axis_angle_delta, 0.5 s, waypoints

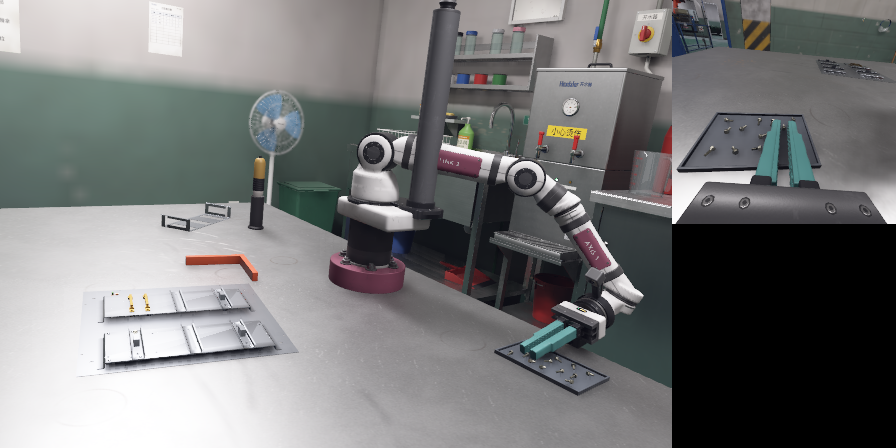R -38 410 15, 96 -6 -29, -6 -100 0, 10. Camera 711 862 376, -57 -79 -22, -82 56 10

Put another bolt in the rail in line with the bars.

position: 0.0 0.0 0.0; rotation: -0.19 0.58 -0.79 0.5; gripper: 0.0
